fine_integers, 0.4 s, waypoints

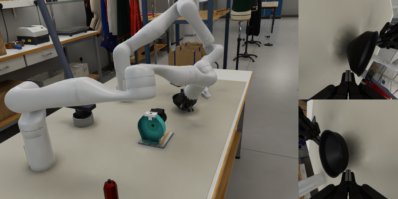R 456 215 69, -45 52 -73, 49 -53 -69, 0. L 412 385 70, -34 -73 -60, 6 -65 76, 0. Camera 821 -890 605, -41 82 -39, 90 42 -6
45598,21531,6931,-22488,-8696,3285,0,41237,38464,7018,22396,-1177,-4247,0

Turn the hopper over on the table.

44813,21766,6971,-23234,-6189,5051,31,40828,37855,6930,22227,1345,-6001,0
